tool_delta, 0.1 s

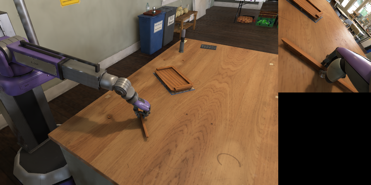R -2 674 739, -11 99 -2, 98 11 18, 9, tips 15 34 122, 24 58 122, 7 58 123, -8 30 71, -17 31 64. Base. Camera 698, -1 58 82, 100 2 0

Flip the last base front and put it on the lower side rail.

R499504500518499500491t501507498i499498499m500497499r500500498l501500500 B500500500
